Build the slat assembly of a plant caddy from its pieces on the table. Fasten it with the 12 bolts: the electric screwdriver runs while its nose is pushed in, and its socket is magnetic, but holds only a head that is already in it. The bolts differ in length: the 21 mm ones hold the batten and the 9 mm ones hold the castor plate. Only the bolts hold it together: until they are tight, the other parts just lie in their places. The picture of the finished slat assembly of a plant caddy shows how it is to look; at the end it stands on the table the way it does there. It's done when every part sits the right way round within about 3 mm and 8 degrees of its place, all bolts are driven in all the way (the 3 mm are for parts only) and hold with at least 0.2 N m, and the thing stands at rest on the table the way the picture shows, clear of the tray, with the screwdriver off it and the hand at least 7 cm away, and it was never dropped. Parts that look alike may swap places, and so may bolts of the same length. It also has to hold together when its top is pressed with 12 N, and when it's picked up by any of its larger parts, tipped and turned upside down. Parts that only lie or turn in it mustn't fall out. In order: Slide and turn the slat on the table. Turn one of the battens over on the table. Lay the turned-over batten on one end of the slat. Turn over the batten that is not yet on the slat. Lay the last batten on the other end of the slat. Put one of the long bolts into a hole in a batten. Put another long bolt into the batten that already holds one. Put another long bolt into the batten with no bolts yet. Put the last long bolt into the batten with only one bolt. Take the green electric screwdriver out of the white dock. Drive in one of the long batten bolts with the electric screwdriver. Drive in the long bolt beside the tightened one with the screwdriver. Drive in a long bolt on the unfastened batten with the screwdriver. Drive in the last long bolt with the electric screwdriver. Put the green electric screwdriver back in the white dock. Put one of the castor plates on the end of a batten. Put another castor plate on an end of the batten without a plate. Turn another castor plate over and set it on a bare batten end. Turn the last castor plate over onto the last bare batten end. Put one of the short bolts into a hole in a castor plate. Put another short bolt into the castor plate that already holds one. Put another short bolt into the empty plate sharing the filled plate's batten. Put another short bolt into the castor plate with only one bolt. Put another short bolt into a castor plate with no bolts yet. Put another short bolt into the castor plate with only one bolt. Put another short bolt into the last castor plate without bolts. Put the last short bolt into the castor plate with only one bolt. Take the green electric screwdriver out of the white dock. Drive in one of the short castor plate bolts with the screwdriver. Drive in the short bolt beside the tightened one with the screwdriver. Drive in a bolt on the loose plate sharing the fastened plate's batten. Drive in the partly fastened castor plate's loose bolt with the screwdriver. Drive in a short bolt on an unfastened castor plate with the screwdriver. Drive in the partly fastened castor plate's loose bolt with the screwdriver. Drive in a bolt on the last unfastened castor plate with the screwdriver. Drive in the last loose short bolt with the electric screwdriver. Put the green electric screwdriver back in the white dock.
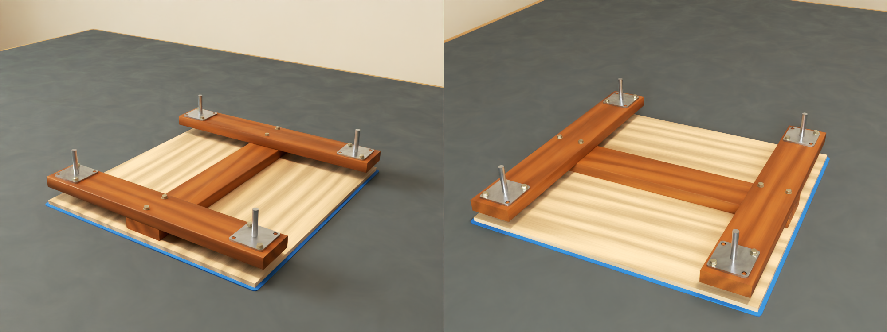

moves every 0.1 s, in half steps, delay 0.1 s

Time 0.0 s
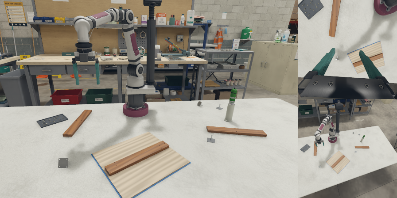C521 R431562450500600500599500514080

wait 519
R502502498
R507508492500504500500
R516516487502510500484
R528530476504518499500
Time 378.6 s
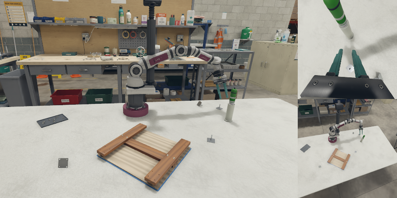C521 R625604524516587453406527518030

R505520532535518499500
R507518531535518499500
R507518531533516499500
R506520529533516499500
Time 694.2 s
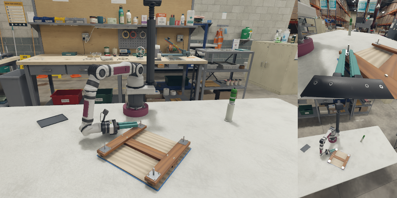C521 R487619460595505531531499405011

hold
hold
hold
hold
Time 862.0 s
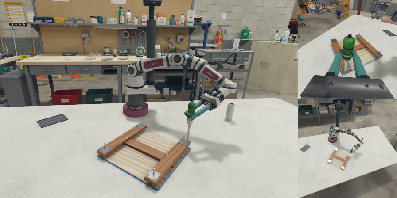C521 R545588425419540457453500588031

hold
hold
hold
hold
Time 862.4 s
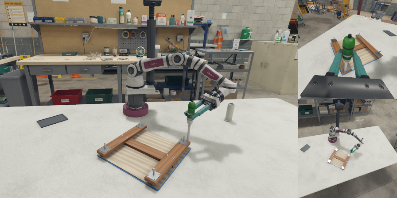C521 R545588425419540457453500588031

hold
hold
hold
hold
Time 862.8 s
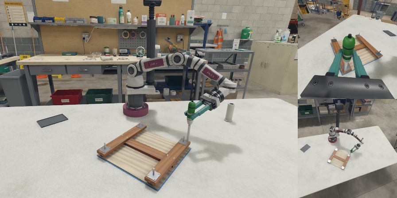C521 R545588425419540457453500588031

hold
hold
hold
hold
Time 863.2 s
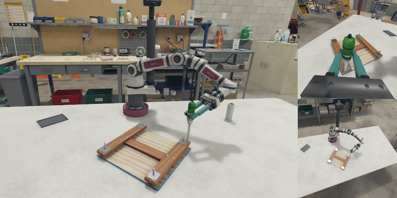C521 R545588425419540457453500588031

hold
hold
hold
hold
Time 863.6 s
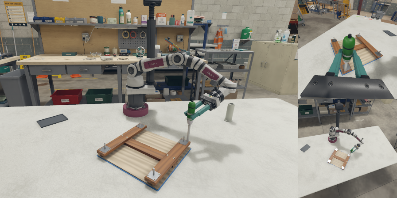C521 R545588425419540457453500588031

hold
hold
hold
hold
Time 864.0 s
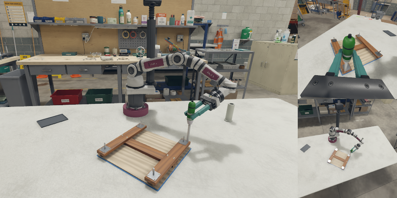C521 R545588425419540457453500588031

hold
hold
hold
hold
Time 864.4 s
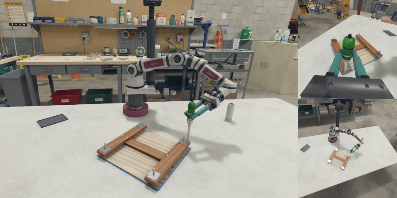C521 R545588425419540457453500588031

hold
hold
hold
hold
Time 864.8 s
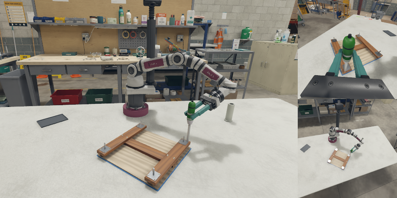C521 R545588425419540457453500588031

hold
hold
hold
hold
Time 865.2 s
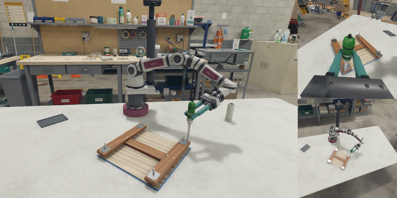C521 R545588425419540457453500588031

hold
hold
hold
hold
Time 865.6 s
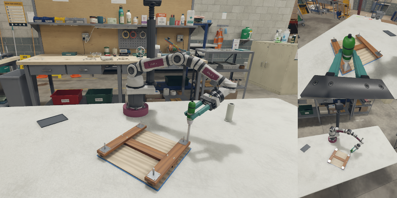C521 R545588425419540457453500588031

hold
hold
hold
hold
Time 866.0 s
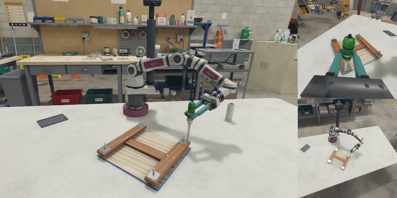C521 R545588425419540457453500588031

hold
hold
hold
hold
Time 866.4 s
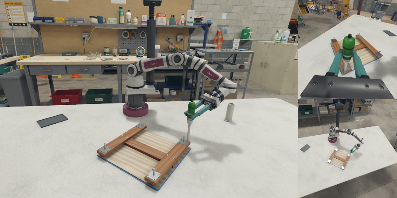C521 R545588425419540457453500588031

hold
hold
hold
hold
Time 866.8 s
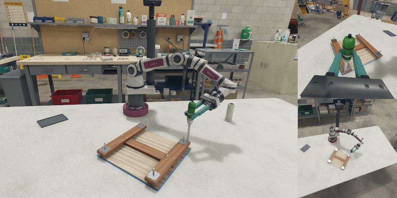C521 R545588425419540457453500588031

hold
R500502500
R498500500
R498494500
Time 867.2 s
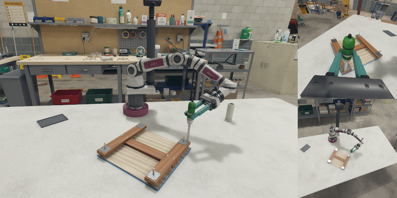C521 R545588425419540457453500588031

R500486500
R505478503502498500500
R517472511502492502500
R530472518503484505500
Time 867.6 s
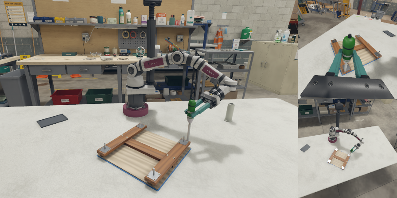C521 R546585426420541456452500588031

R543474530506478507500
R555476540508472507500
R563478546508468509500
R567478549506466509500
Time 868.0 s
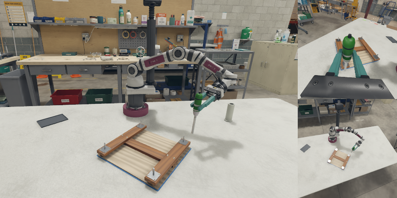C521 R555580431426539446439494579031

R570478553506466507500
R573478556506466507500
R574476560505464505500
R575476564503464504500
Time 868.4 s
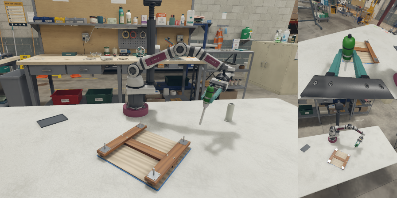C521 R570575443440538430421487560031

R577478566503466504500
R579478565502466502500
R581480565502466498500
R579482567501466496500
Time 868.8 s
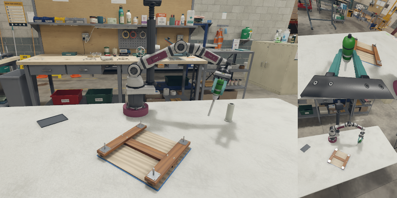C521 R587570457459539417409483537031

R579480567501468494500
R580480569501470494500
R580482569500470492500
R580484569500470490500
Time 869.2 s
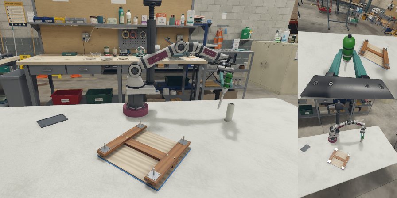C521 R606566474484541410402487512031

R578484570500472488500
R571488565500476488500
R559498555500480488500
R545510542500484490500
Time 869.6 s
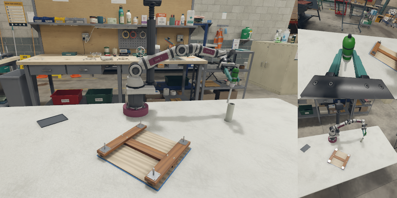C521 R621563489504541409400495493031

R528524529501490494500
R515538515499494496500
R505548505
R500556500
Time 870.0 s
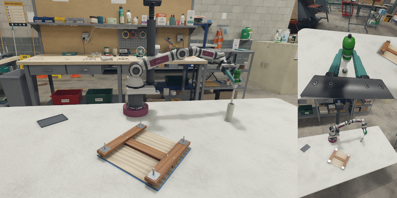C521 R627568494512540409401499487031

R500558500
R500560498502500500500
R500560498
R500558500
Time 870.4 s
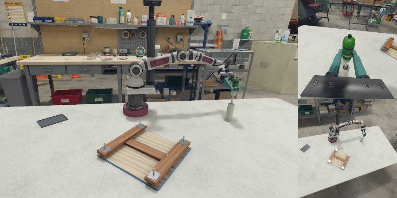C521 R627581494512540409401500487031

R502548502
R500536502
R500526502
R500518502
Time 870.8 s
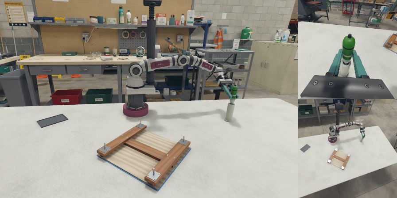C521 R627593494512541410401500487031

R500510502
R500504502
R500502500
hold
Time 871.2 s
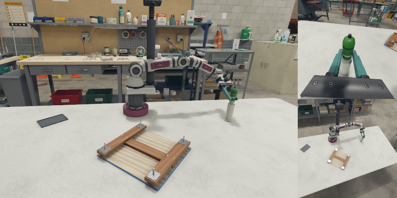C521 R627595494512541410401500487031

hold
hold
R500500500500500500523
hold
hold
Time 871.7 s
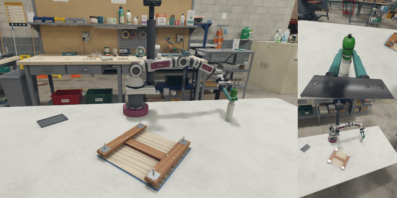C521 R627595494512541410401500486032

hold
hold
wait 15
R501498504
R500494508
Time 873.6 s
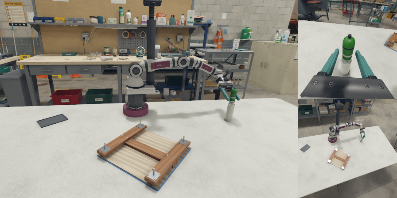C521 R627595494512541410401500487054

R497490517
R498486529
R496484538
R494482540
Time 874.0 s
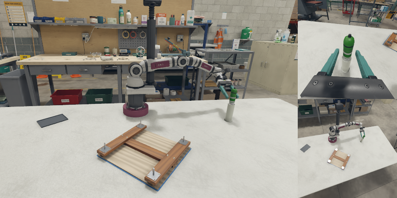C521 R626593499512541410401500486054

R495484534
R495490524
R497496513
R499498504
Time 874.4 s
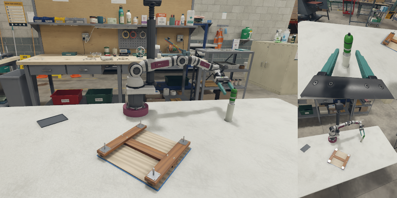C521 R625590506512541410401500486054

hold
hold
hold
hold
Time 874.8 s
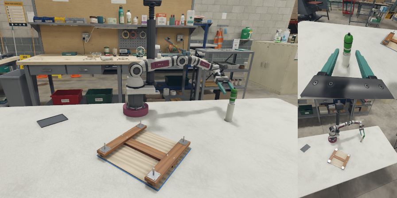C521 R625589506512541410401500486054

hold
hold
hold
hold
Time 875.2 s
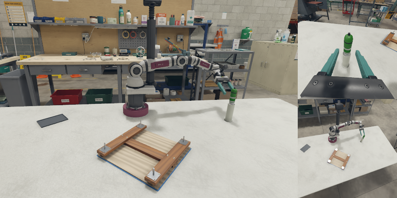C521 R625590506512541410401500486054

done
